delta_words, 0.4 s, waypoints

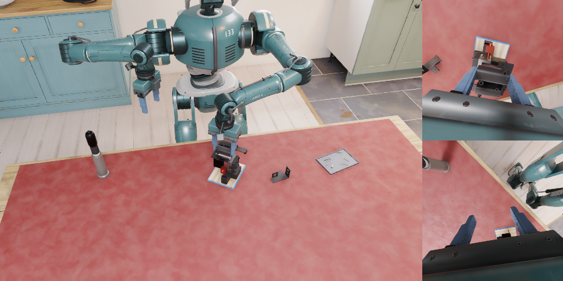R -237 757 1030, 0 100 0, 42 0 91, 72. L 37 885 915, -1 100 0, -91 -1 42, 61. Base. Camera 1029, -1 68 74, 100 1 0

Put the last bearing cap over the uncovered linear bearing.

R right 0 tipaway 0 L down 7 close 10 B500500500
